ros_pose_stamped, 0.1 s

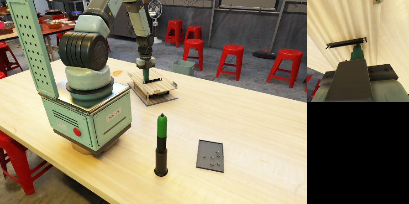R 463 56 84, 0 0 -100, -86 52 0, 0. Camera -430 -567 579, 72 46 -51, 54 -84 -1
pose: {position: {x: 0.4627, y: 0.0562, z: 0.0841}, orientation: {x: 0.491, y: -0.871, z: -0.001, w: 0.002}}
gripper: {position: 0.0000}

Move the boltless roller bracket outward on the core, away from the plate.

pose: {position: {x: 0.4637, y: 0.0561, z: 0.0861}, orientation: {x: 0.492, y: -0.871, z: -0.001, w: 0.002}}
gripper: {position: 0.0003}
